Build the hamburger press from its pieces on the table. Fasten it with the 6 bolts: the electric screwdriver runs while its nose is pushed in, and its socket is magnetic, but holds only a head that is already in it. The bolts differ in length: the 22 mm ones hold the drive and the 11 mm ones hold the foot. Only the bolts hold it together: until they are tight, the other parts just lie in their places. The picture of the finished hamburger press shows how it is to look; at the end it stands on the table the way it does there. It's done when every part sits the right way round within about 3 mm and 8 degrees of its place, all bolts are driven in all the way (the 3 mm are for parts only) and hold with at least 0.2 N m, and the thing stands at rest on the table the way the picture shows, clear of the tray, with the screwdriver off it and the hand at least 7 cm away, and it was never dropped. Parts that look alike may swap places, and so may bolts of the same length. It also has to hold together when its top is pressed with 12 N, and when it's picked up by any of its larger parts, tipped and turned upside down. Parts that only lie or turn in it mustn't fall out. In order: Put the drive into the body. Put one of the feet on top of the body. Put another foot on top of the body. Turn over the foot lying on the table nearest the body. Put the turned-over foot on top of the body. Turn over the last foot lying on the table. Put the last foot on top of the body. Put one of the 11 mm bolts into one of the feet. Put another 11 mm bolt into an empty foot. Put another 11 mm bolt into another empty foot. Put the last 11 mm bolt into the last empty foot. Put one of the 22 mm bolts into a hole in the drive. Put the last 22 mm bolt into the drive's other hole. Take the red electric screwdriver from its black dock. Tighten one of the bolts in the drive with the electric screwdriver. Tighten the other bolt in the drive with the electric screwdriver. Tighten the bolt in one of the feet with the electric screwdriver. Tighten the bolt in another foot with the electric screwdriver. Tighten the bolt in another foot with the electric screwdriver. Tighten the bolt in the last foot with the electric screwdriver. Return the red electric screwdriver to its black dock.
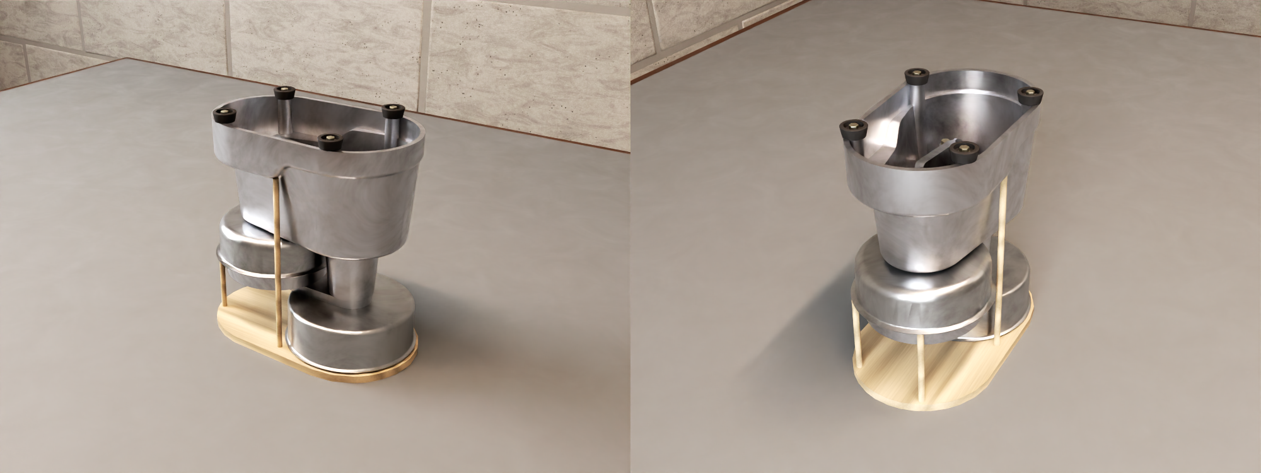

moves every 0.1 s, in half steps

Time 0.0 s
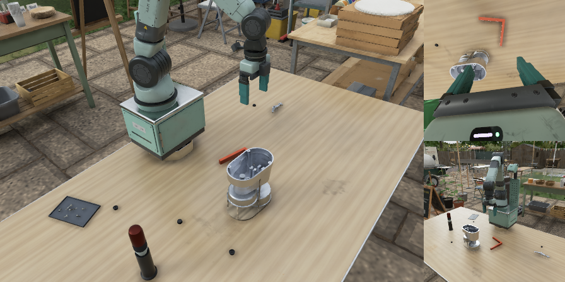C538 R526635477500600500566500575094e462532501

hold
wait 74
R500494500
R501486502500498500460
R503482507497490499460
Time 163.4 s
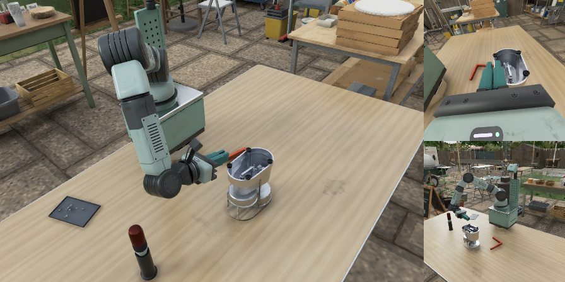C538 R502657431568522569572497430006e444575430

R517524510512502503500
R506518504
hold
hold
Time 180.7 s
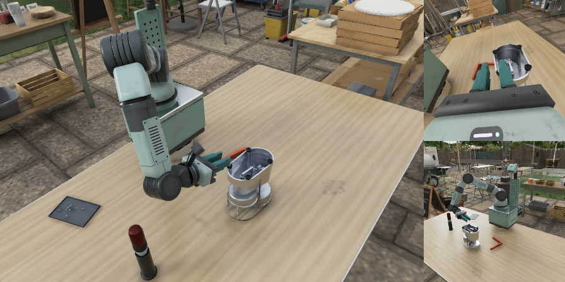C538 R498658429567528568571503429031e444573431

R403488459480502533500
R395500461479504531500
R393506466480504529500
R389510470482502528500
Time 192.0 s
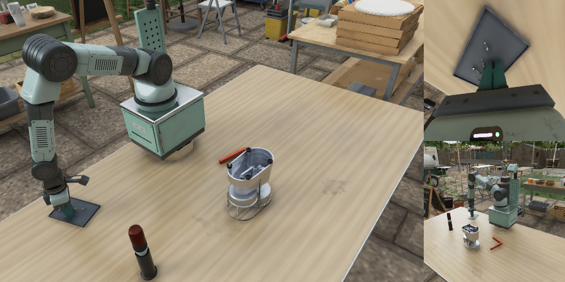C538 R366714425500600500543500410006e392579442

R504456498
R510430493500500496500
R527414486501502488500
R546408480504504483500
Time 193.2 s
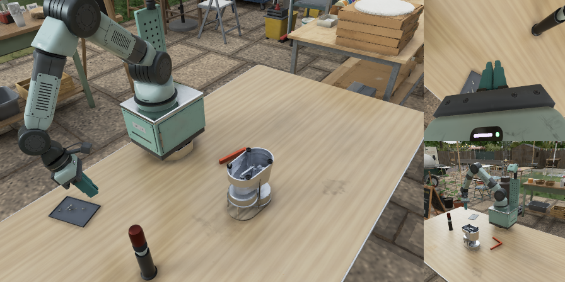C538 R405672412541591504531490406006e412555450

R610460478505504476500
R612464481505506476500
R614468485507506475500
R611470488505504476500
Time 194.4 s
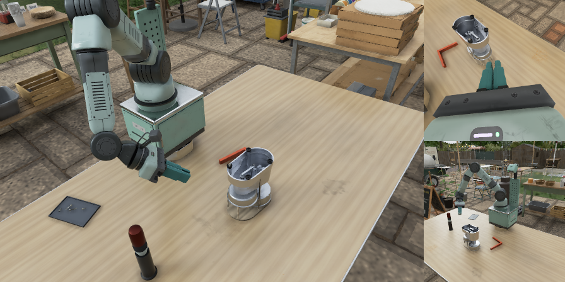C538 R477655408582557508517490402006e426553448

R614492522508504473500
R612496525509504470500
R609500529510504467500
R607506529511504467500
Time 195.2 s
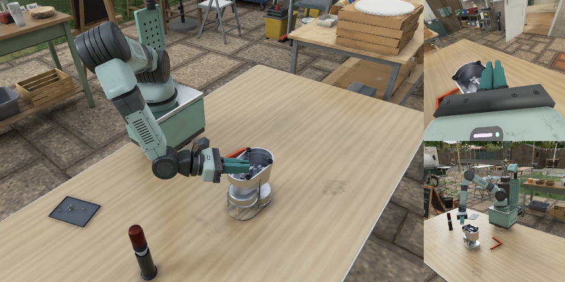C538 R518658418598520509510498401006e431573432

R505520502499500498500
hold
R500502500
R500500500500500500500
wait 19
R500502500
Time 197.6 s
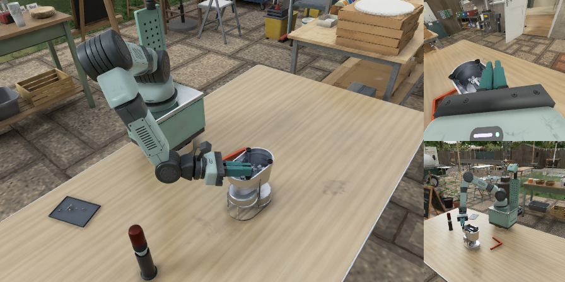C538 R518661418598519509510498401006e432576430

R500504500
R500504500
R500504500
R500504500
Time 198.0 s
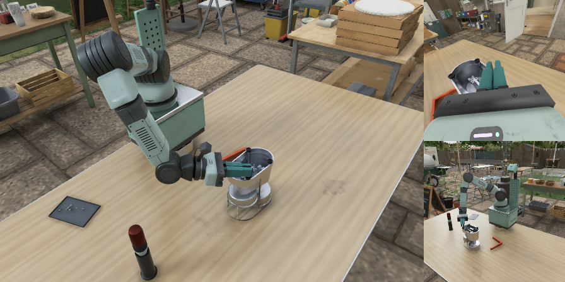C538 R518662418598519509510498401006e432576430

hold
R500502500
R500502500
R500504500
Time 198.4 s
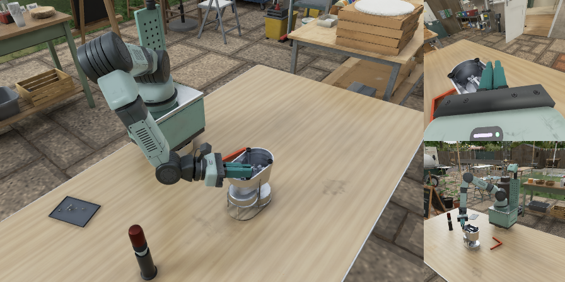C538 R518662418598519509510498401006e432577429

hold
R500504500
hold
R500504500
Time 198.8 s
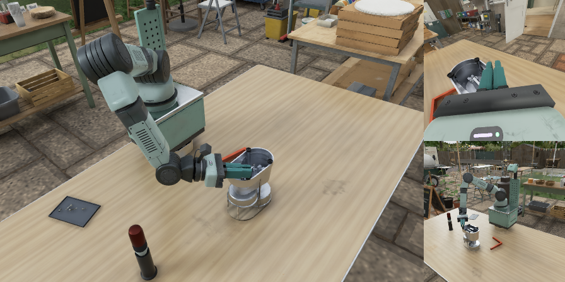C538 R518663419598519510510498401006e432577429

hold
hold
hold
hold
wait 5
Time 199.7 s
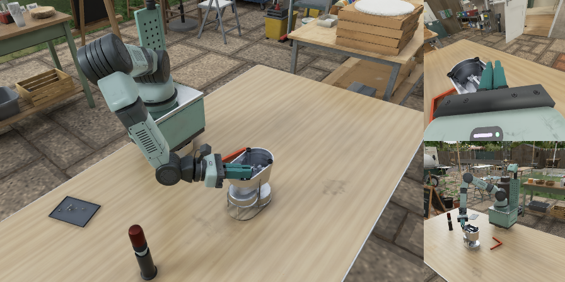C538 R518663419598519509510498401006e432577429

R500500500
hold
R500496500
hold
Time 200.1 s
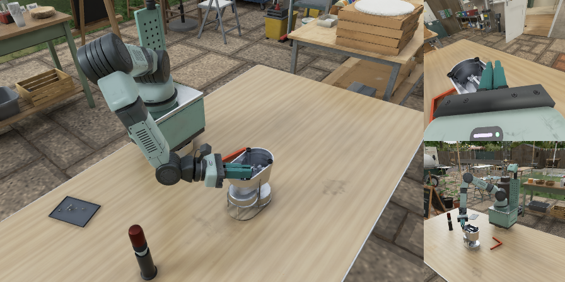C538 R518663419598519509510498401006e432577429

hold
R498502501
R497502499
R499502498e492506497
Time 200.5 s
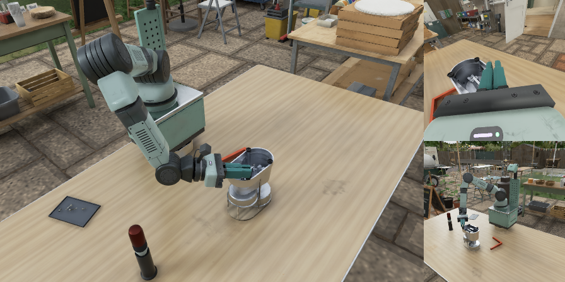C538 R518663418598519509510498401006e432577429

R502502499
hold
R499500503
hold
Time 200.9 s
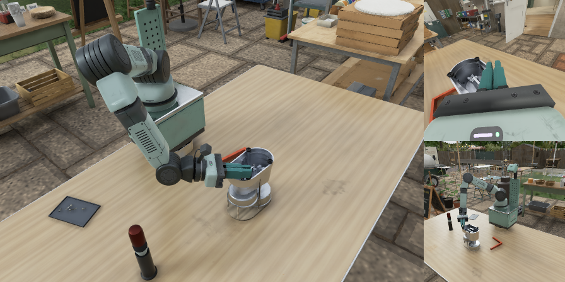C538 R518663419598519509510498401006e431578429

R499500498
hold
hold
R501500502
hold
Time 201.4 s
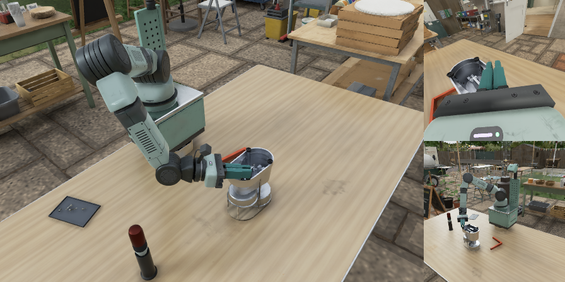C538 R518663419598519509510498401006e431578429

R500502500
hold
hold
hold
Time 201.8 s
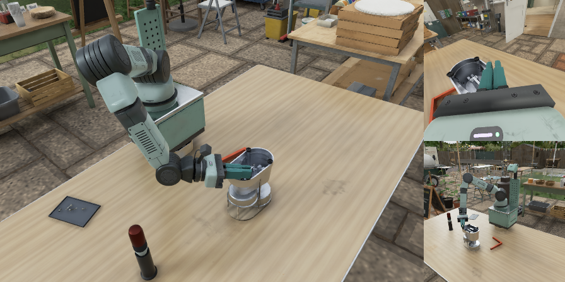C538 R518663419598519509510498401006e431578429

hold
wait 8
R499502498
R499504498500500500514
R500504500500500500505
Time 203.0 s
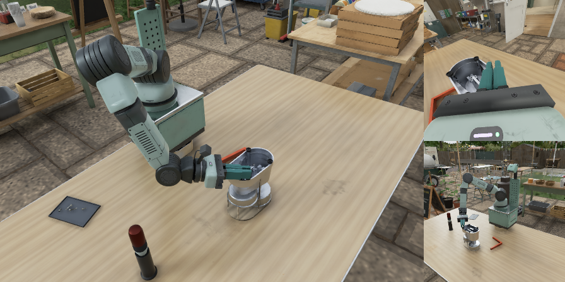C538 R518664418598519509510498401006e431578429

hold
hold
hold
hold
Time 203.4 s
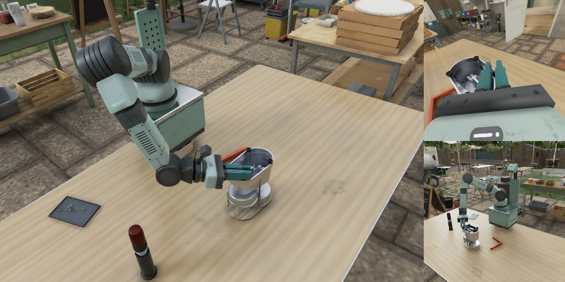C538 R518664418598519509510498401011e431579429

hold
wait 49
R500498500
R499490498
R497480497503500501525
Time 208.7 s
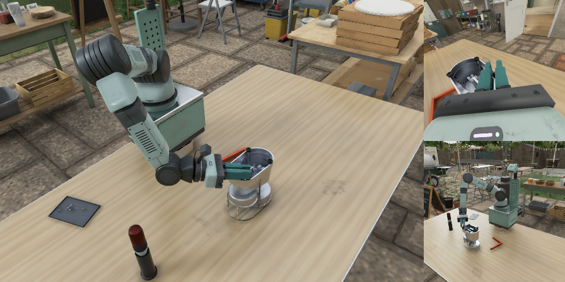C538 R518662418598519509510498401011e431578429

R480474494512502508500
R462472488522506516500
R444478483532510523500
R435484481538512527500
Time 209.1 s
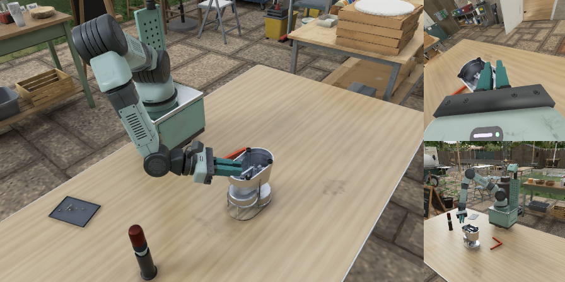C538 R509657416595529509504517402019e430568435

R425490478542514530500
R421496480542518532500
R412500480542520532500
R407502482542522530500
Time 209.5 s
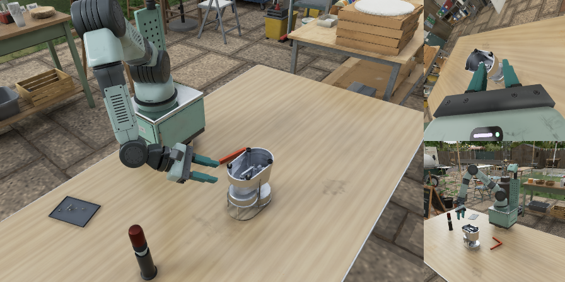C538 R492656411588547508485544412036e429558443

R399506483540524531500
R391510485538526531500
R390512487535528530500
R391512491534528529500
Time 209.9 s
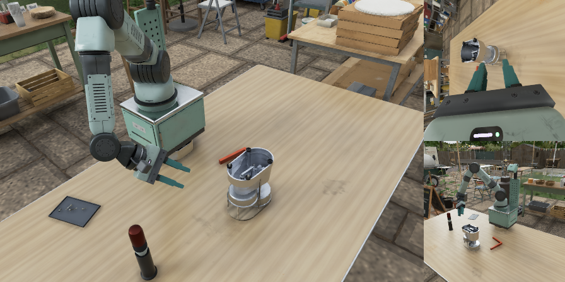C538 R469658409578563507458560432036e428553448

R388514495532528528500
R388518499530530528500
R392522502529530527500
R391524504527532527500
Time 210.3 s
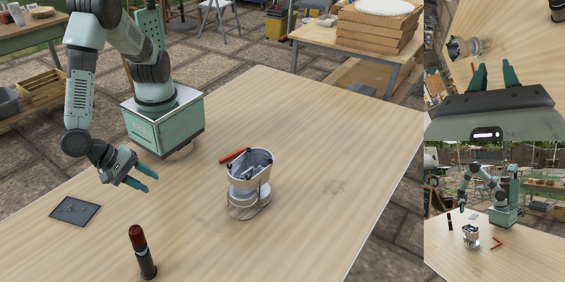C538 R448661408567574506436562454036e426552449

R393526510525532526500
R390528513523534527500
R395530515522536525500
R392532517521538528500
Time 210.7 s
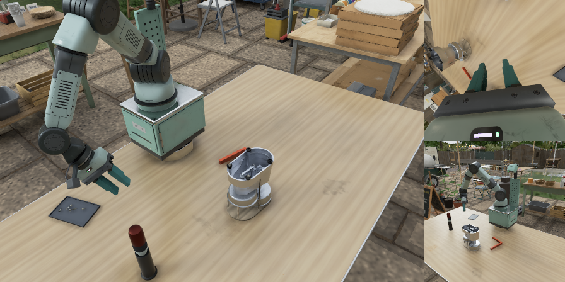C538 R426667411554584505417554483036e424553448

R393534521519538529500
R397538524518540527500e484514489
R401542528517544528500
R408544530515544528500
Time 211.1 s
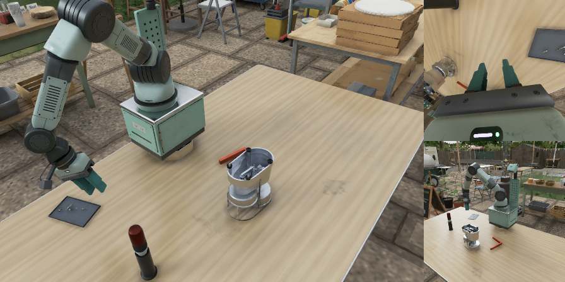C538 R401676417535594503408534520036e421557446

R413546532513544529500
R418548532510546528500
R425552529508548527500
R431558528506548528500
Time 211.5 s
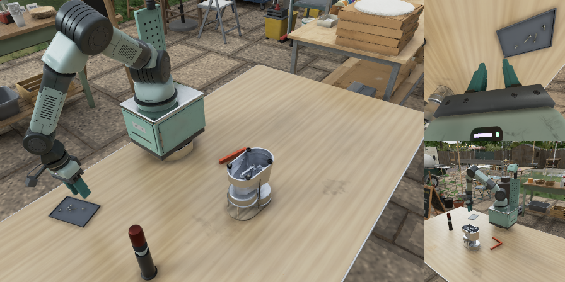C538 R385686423517599501416514552036e420562441

R435568526503546527500
R441576526502542525500
R457574521502532519500
R475564513500518511500
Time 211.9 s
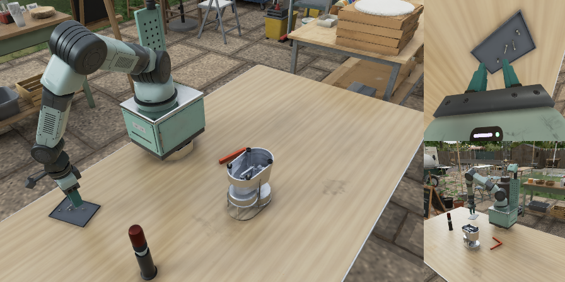C538 R375700428503600501431501572036e415572435

R485550506498510505500
R495534502499504503500
R500514500
hold
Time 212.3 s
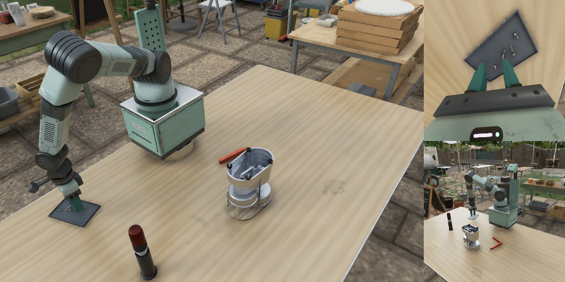C538 R373707429500600500434500575036e411577434

R500500500
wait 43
R500502500500500500477
R500510500500496500500
R499518498500490500500
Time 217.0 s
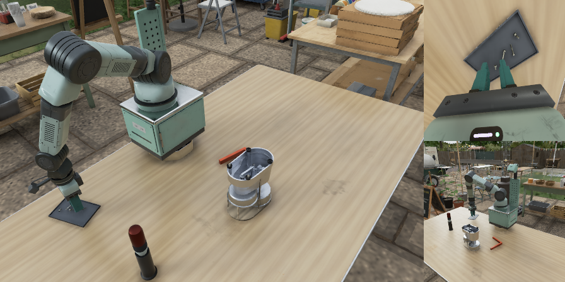C538 R373708429500600500433500574018e410577434

R499522498500490500500
R500520500
R501516502
R502512499
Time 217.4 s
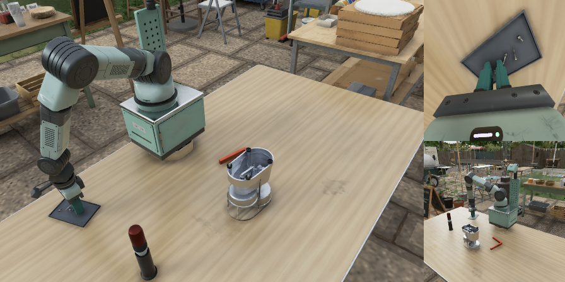C538 R373712429500600500430500571013e408580433

R500510500
R500508500
hold
R500502500e491498504
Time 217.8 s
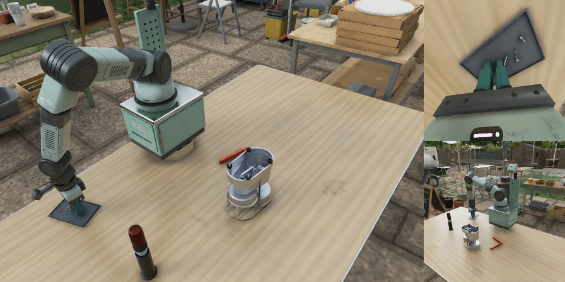C538 R373714429500600500430500571013e407581433

R500502500500500500487
hold
hold
hold
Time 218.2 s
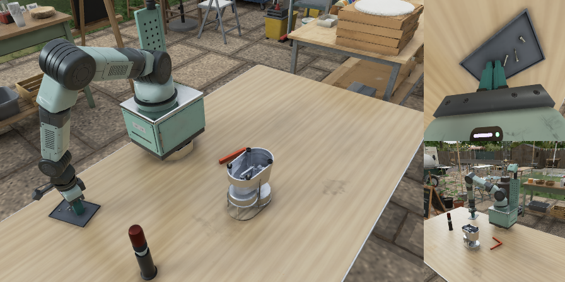C538 R373714429500600500430500571006e406581433

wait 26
R500492500
R500478500
R505456498499496498500
R514434496503490497500
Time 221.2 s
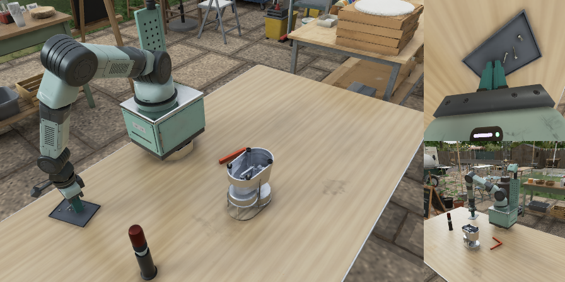C538 R373711429500600500430500571006e409578434

R528420490505478491500
R548412485506464484500
R561422484506456478500
R564434483505452476500
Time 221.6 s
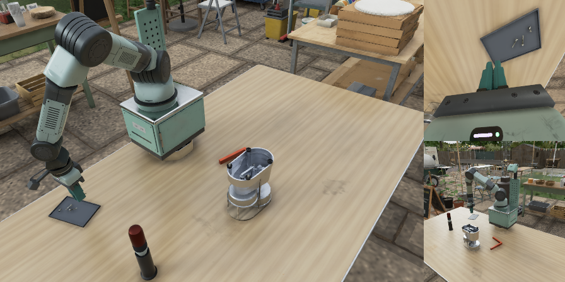C538 R380694426508600503418505556006e420567438

R569442483504450474500
R574446485501450473500
R583448485499450472500
R588450487498452470500
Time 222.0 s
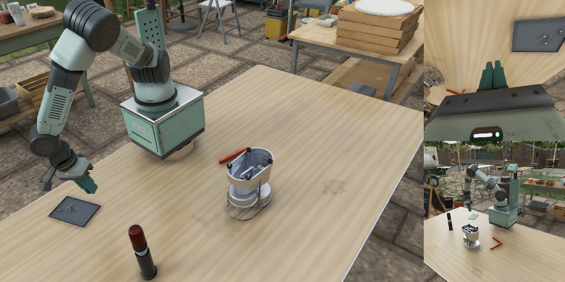C538 R398681423525596512405523520006e425560442

R599452487495452469500
R603454490493452470500
R604458493493454468500
R608462496490456467500
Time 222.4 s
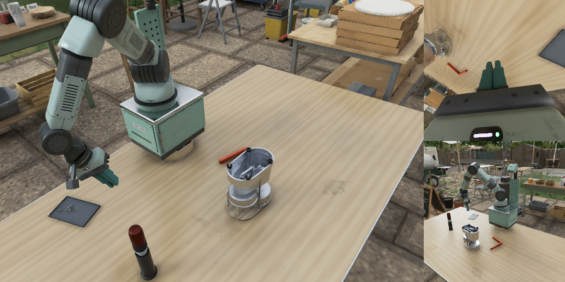C538 R419671420540590519411543486006e429554446

R609466500488458468500
R612468505487460466500
R611468508485462467500e504486514
R610470511485462465500
